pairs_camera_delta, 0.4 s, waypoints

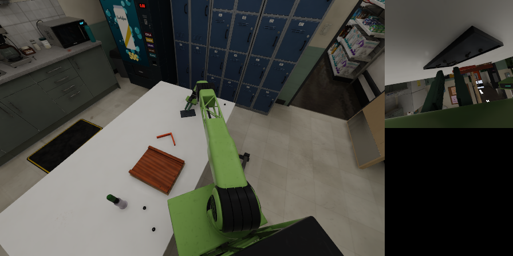R -61 -174 1368, -48 88 -3, 82 43 -37, 21. Base. Head -19 50. Camera 964, 0 -64 -77

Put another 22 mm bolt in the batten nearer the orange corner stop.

position x=-2 y=+3 z=+5 rotation rx=+0.0 ry=+0.2 rz=+0.1 | base forward=+0 left=+0 turn_left=+0.0 | head pan=+0.1 tilt=+0.0
